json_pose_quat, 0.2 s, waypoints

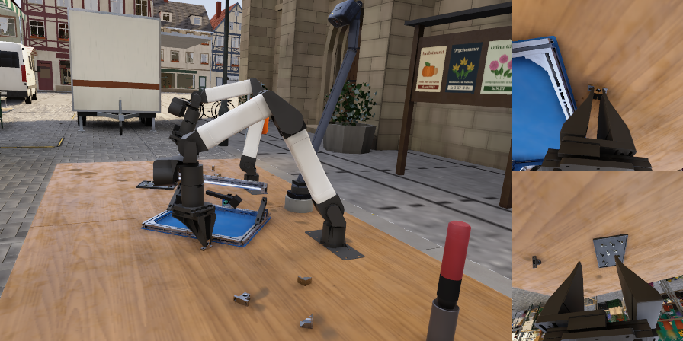R 306 -402 116, 32 -11 -94, 33 94 0, 56. L 401 235 21, -4 6 -100, 86 50 0, 13. Camera 655 1112 408, -39 -90 -21, -92 39 5
{"right": {"position": [0.306, -0.402, 0.116], "rotation": [0.170, 0.165, 0.971, -0.027], "gripper": 0.056}, "left": {"position": [0.401, 0.235, 0.021], "rotation": [0.033, -0.499, -0.866, -0.016], "gripper": 0.013}}

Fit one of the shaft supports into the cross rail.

{"right": {"position": [0.305, -0.403, 0.116], "rotation": [0.169, 0.165, 0.971, -0.026]}, "left": {"position": [0.401, 0.235, 0.031], "rotation": [0.028, -0.495, -0.868, -0.020], "gripper": 0.008}}
